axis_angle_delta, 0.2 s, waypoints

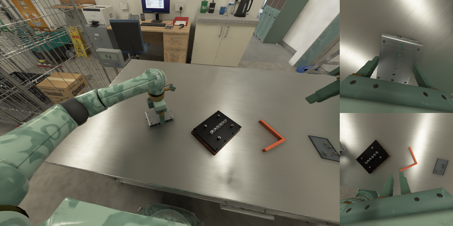R 488 -347 293, 20 8 -98, 35 -94 0, 17. L 543 133 51, 1 0 -100, -85 -53 0, 91. Base. Head 10 50. Camera 187 13 505, 63 11 -77, 17 -98 0

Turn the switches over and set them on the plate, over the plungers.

right position: -1.7 3.8 -1.0; rotation: 0.87 0.48 -0.04 8.3; gripper: 7.2
left position: -1.0 -0.2 3.0; rotation: -0.72 0.46 0.52 5.7; gripper: 8.1
base: 0.0 0.1 0.0
head: -0.6 0.0
